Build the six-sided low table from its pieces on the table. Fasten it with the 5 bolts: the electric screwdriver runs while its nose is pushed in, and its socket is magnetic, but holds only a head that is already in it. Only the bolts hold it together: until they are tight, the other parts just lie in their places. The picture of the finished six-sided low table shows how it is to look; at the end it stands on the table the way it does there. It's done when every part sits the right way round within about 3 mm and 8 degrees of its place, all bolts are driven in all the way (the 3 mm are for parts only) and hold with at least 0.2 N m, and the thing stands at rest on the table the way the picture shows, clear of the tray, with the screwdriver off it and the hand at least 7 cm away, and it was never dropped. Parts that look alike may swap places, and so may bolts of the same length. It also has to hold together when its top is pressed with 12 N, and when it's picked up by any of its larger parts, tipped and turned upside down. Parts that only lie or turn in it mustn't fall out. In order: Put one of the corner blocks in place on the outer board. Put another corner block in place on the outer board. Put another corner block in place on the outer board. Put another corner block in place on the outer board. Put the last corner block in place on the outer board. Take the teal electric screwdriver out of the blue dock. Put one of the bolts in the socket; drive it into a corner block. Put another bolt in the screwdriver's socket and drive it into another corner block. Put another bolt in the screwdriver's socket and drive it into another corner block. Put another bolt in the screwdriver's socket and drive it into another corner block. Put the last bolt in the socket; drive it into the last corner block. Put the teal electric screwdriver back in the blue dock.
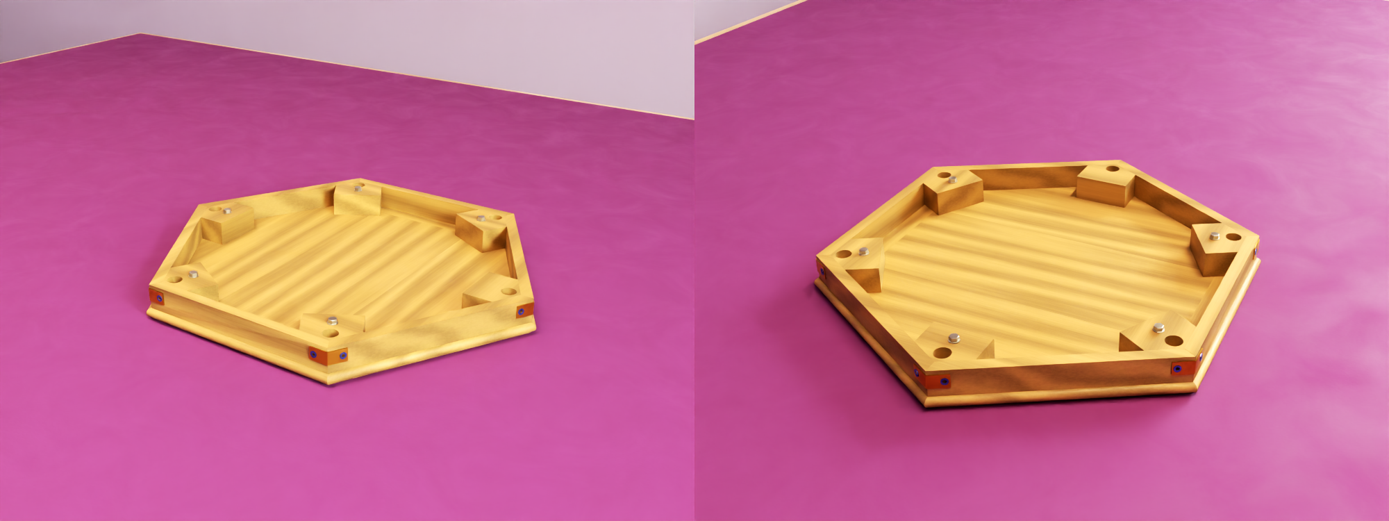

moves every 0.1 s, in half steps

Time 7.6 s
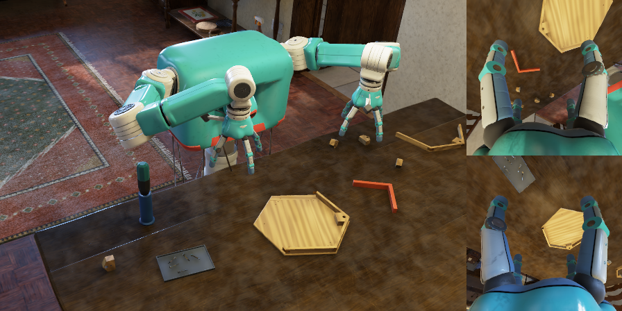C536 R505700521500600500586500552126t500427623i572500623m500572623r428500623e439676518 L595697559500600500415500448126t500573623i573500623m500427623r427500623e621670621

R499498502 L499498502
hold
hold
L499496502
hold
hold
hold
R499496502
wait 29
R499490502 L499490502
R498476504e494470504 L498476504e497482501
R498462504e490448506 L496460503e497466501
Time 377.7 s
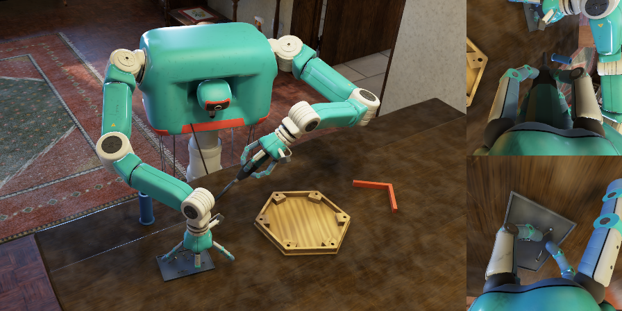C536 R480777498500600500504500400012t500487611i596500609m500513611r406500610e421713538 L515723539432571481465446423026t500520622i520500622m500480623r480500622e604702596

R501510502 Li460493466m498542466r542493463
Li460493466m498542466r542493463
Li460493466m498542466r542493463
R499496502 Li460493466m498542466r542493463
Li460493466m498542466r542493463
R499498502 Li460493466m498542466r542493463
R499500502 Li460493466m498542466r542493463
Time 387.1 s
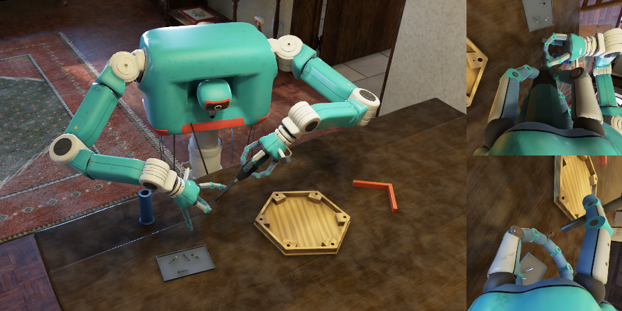C536 R486754530568571520542485411000t500496611i575500622m500506611r417500619e385724551 L515724539432571481465446423026t500520622i520500622m500480622r480500622e604702596

Li460493466m498542466r542493463
Li460493466m498542466r542493463
Li460493466m498542466r542493463
Li460493466m498542465r542493463
Li460493466m498542465r542493463
Li460493466m498542466r542493463
Li460493466m498542466r542493463
Li460493466m498542466r542493463
Li460493466m498542465r542493463
Li460493466m498542465r542493463
Li460493466m498542466r542493463
Li460493466m498542466r542493463
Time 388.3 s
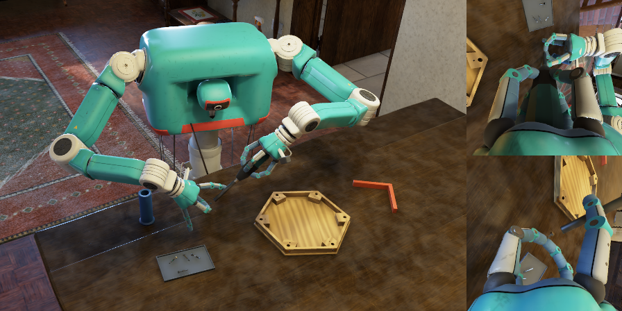C536 R486754530568571520542485411000t500496611i575500622m500506611r417500619e385724551 L515724539432571481465446423026t500520622i520500622m500480623r480500622e604702596

Li460493466m498542466r542493463
Li460493466m498542465r542493463
Li460493466m498542465r542493463
Li460493466m498542466r542493463
Rm500490492 Li460493466m498542466r542493463
Li460493466m498542466r542493463
Li460493466m498542465r542493463
Li460493466m498542465r542493463
Li460493466m498542466r542493463
Li460493466m498542466r542493463
Li460493466m498542466r542493463
Li460493466m498542465r542493463
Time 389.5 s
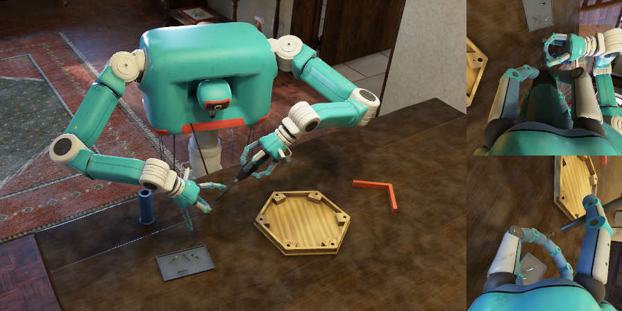C536 R486754530568571520542485411000t500496611i575500622m500506611r417500619e385724551 L515724539432571481465446423026t500520622i520500622m500480622r480500622e604702596

Li460493466m498542465r542493463
Li460493466m498542466r542493463
Li460493466m498542466r542493463
Li460493466m498542466r542493463
Li460493466m498542465r542493463
Li460493466m498542465r542493463
Li460493466m498542466r542493463
Li460493466m498542466r542493463
Li460493466m498542466r542493463
Li460493466m498542465r542493463
Li460493466m498542465r542493463
Li460493466m498542466r542493463
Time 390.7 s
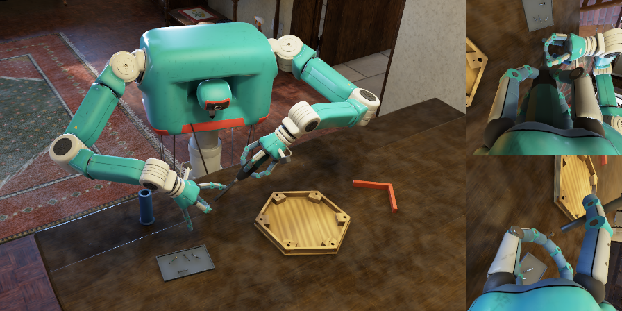C536 R486754530568571520542485411000t500496611i575500622m500506611r417500619e385724551 L515724539432571481465446423026t500520622i520500622m500480623r480500622e604702596

Li460493466m498542466r542493463
Li460493466m498542466r542493463
Li460493466m498542465r542493463
Li460493466m498542465r542493463
L498496501i460493466m498542466r542493463
L494500500i460493466m498542466r542493463
L490502499i460493466m498542466r542493463
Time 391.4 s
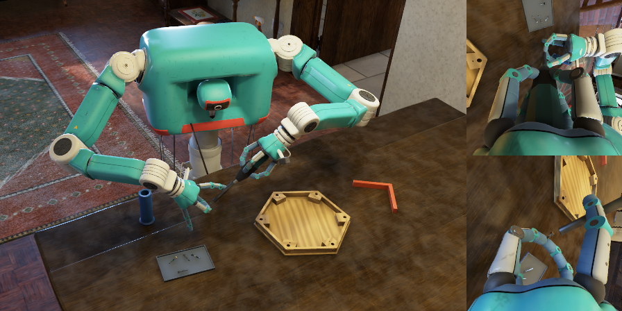C536 R486754530568571520542485411000t500496611i575500622m500506611r417500619e385724551 L515724538432571481465446423026t500520622i520500622m500480623r480500622e603703596

L490502499i460493466m498542465r542493463
L492502500i460493466m498542465r542493463
L496500501i460493466m498542465r542493463
L498498501492508498500i460493466m498542466r542493463
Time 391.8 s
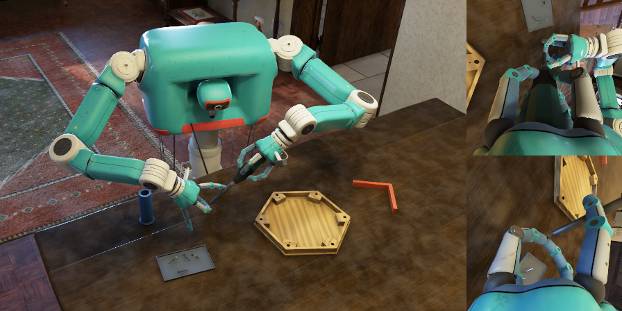C536 R486754530568571520542485411000t500496611i575500622m500506611r417500619e385724551 L513726538432571481464446424026t500520622i520500622m500480622r480500622e602704595

L499496504477524493500i461493466m498542466r542493463
R499494502 L498496506464536489500i461493466m498542466r542493463
L498496506457542490500i461493466m498542466r542493463
L498496506455546489500i461493466m498542465r542493463
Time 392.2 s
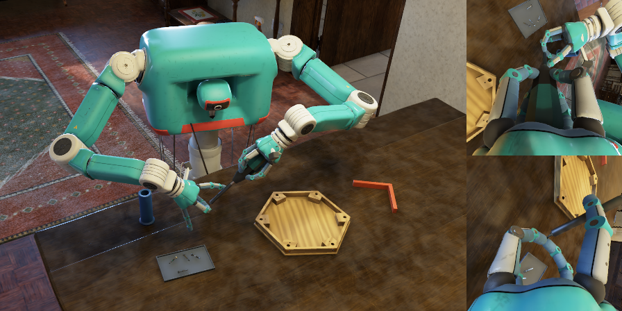C536 R486754530568571520542485411000t500496611i575500622m500506611r417500619e385724551 L513726539432571481443432454026t500520622i519500622m500480623r480500622e602704595

L498496506452548486500i461493467m498542466r542493463
L498496508450550485500i461493467m498542466r542493463
L498496506450550485500i461493466m498542466r542493463
L499496504452550486500i461493466m498542465r542493462
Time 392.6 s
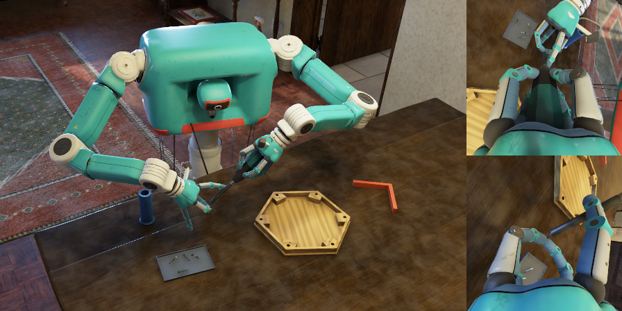C536 R486754530568571520542485411000t500495611i575500622m500506611r417500619e385724551 L512726539432571480427432506026t500520622i519500622m500480623r480500622e602705596

L499494502456548487500i461493467m498542466r542493463
L500494500479524494500i461493467m498542466r542493463
L500494500515486504500i461493467m498542466r542493463
L500494500542458512500i461493467m498542466r542493463
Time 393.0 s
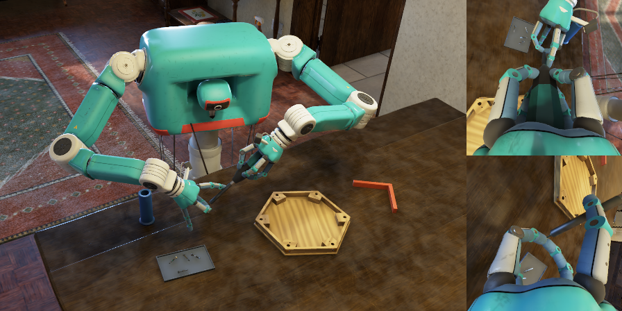C536 R486754530568571520542485411000t500495611i575500622m500506611r417500619e385724551 L513726539432571480427433512026t500520622i519500622m500480623r480500622e602705596

L498494499554446516500i461493467m498542466r542493463
L498494499556442516500i461493466m498542465r542493462
L500494500556442514500i461492467m498542466r542493463
L501496502554444514500i461492467m498542466r542493463
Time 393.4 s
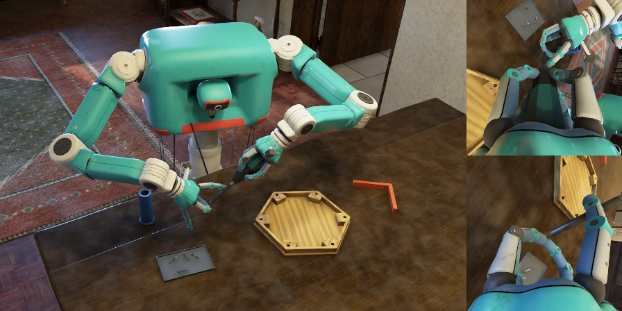C536 R486754530568571520542485411000t500495611i575500622m500506611r417500619e385723551 L512726538432571481443433453026t500520622i519500622m500480623r480500622e602704595

L499496502552446515500i461492467m498542465r542493463
L500494500529470508500i461492467m498542465r542493463
R499496502 L500494500490508497500i461492467m498542466r542493463
L499496502464534489500i461492467m498542466r542493463
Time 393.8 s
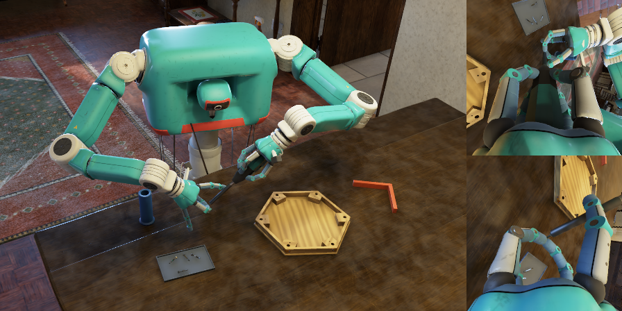C536 R486754530568571520542485411000t500495611i575500622m500506611r417500619e385724551 L512726538432571481453438438026t500520622i519500622m500480623r480500622e602704595

L499496504456544487500i461492467m498542466r542493463
Li461492467m498542466r542493463
L499494502510490503500i461492467m498542465r542493463
L499494502523476507500i461492467m498542466r542493463
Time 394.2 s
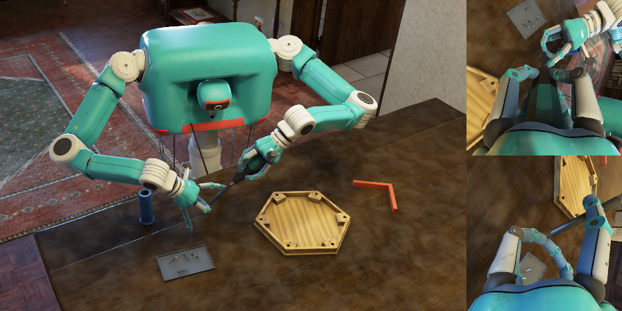C536 R486754530568571520542485411000t500495611i575500622m500506611r417500619e385724551 L512726538432571481444433452026t500520622i519500622m500480623r480500622e602704595

L499494502513484504500i461492467m498542466r542493463
Li461492467m498542466r542493463
Li461492467m498542466r542493463
Li461492467m498542466r542493463
Li461492467m498542466r542493463
Li461492467m498542466r542493463
Li461492467m498542465r542493463
Li461492467m498542465r542493463
Li461492467m498542466r542493463
Li461492467m498542466r542493463
Li461492467m498542466r542493463
Li461492467m498542465r542493463
Li461492467m498542465r542493463
Li461492467m498542466r542493463
Li461492467m498542466r542493463
Li461492467m498542466r542493463
Li461492467m498542465r542493463
Li461492467m498542465r542493463
Li461492467m498542466r542493463
Li461492467m498542466r542493463
Li461492467m498542466r542493463
Li461492467m498542465r542493463
Li461492467m498542465r542493463
Li461492467m498542465r542493462
